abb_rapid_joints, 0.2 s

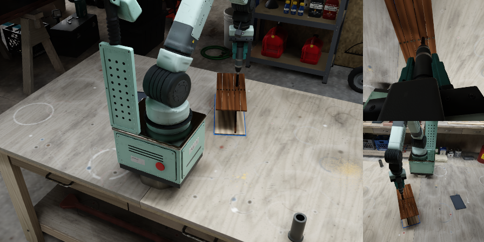R joints 14 29 6 99 -4 52 -28, 484 -106 289, 0 0 -100, 37 -93 0, 31. Camera -927 -554 1003, 72 37 -58, 45 -89 -1
MoveAbsJ [13.6,29.1,6.3,98.9,-3.8,51.9,-27.6], vmax, fine, tool0;
g_MoveTo 31.1;

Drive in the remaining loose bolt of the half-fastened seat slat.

MoveAbsJ [13.6,30.0,6.2,97.6,-3.9,52.2,-27.7], vmax, fine, tool0;
g_MoveTo 0.2;
